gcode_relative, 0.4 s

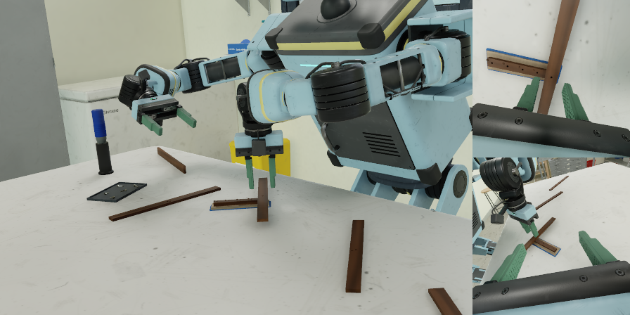R 451 -255 193, 0 93 -37, 100 0 0, 90. L 352 -56 57, 0 -1 -100, -74 67 0, 39. Base. Camera 1197 947 453, -59 -77 -24, -78 63 -8

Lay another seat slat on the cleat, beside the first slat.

T2 G91 G1 X17.4 Y56.9 Z30.8 A0.0 B0.0 C0.0 S50.4
